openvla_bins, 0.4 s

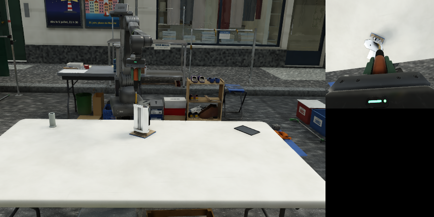R -164 -184 1815, -3 95 32, -100 -4 3, 29. Base. Camera 1518, 2 -95 -31

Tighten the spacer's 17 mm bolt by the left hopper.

128 121 125 128 128 128 0 128 128 128
